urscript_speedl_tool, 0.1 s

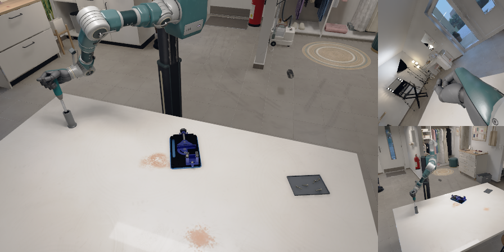R -658 592 937, -21 9 -97, -98 -1 21, 0, tips 34 65 102, 21 42 64, 6 37 68, -9 30 66, -21 28 65. Base. Camera 886, 0 66 75, 100 0 0

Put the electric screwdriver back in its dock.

speedl(in_tool([-0.027, -0.003, 0.012, 0.00, 0.00, 0.00]), a=5)
rq_move(255)
set_thumb([0.000, 0.000, 0.000])
set_index([0.000, 0.000, 0.000])
set_middle([0.000, 0.000, 0.000])
set_ring([0.000, 0.000, 0.000])
set_little([0.000, 0.000, 0.000])
set_base([0.000, 0.000, 0.00])
